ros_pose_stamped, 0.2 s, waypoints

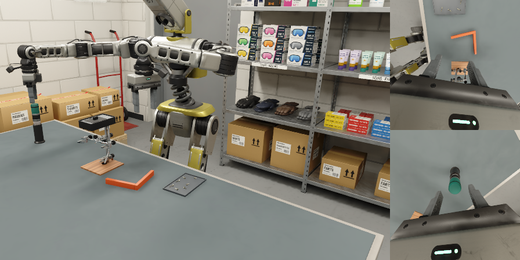R 451 -521 213, 0 0 -100, -72 -70 0, 62. L 480 131 275, 0 0 -100, 95 -30 0, 62. Base. Camera 1419 835 595, -83 -44 -33, -48 88 2
right_pose: {position: {x: 0.4511, y: -0.5215, z: 0.2133}, orientation: {x: 0.921, y: -0.389, z: 0.002, w: 0.000}}
right_gripper: {position: 0.0620}
left_pose: {position: {x: 0.4800, y: 0.1315, z: 0.2748}, orientation: {x: 0.805, y: 0.593, z: -0.001, w: 0.000}}
left_gripper: {position: 0.0616}
base: {forward: 0.0000, left: 0.0000, turn_left: 0.000}

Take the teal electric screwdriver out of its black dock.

right_pose: {position: {x: 0.4505, y: -0.5205, z: 0.1607}, orientation: {x: 0.921, y: -0.391, z: 0.002, w: 0.002}}
left_pose: {position: {x: 0.4797, y: 0.1317, z: 0.2750}, orientation: {x: 0.805, y: 0.594, z: 0.000, w: 0.000}}
base: {forward: 0.0004, left: -0.0002, turn_left: 0.000}
